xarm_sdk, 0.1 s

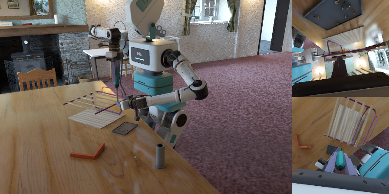R 360 56 1058, -1 -2 -100, -86 -50 1, 28. L 361 72 899, 0 -95 -32, 100 0 0, 0. Base. Camera 1086 1335 1477, -56 -76 -35, -80 60 -2
right.set_servo_cartesian([360.4, 56.4, 1058.4, 179.2, -0.6, -59.8])
right.set_gripper_position(186)
left.set_servo_cartesian([361.5, 71.9, 899.1, 179.6, 71.5, 89.6])
left.set_gripper_position(0)
base.move(0.0, 0.0, 0.0)

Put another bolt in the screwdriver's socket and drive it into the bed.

right.set_servo_cartesian([360.4, 56.4, 1058.8, 179.3, -0.5, -59.8])
right.set_gripper_position(0)
left.set_servo_cartesian([361.4, 72.3, 898.5, 179.8, 71.6, 89.8])
left.set_gripper_position(93)
base.move(-0.2, 0.1, 0.0)
